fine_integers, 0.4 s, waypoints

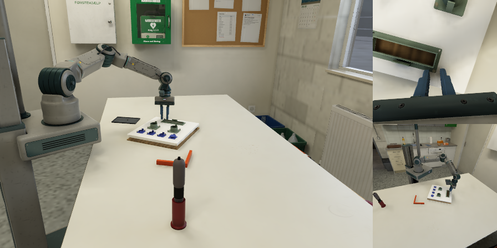R 637 76 46, -13 -15 -98, -75 66 0, 20. Base. Camera -253 -1186 569, 60 72 -34, 77 -64 2
63680,7577,4617,12106,-26963,1170,1978,0,0,0

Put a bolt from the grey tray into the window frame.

63752,7563,4574,12097,-26973,1155,2107,0,1,0
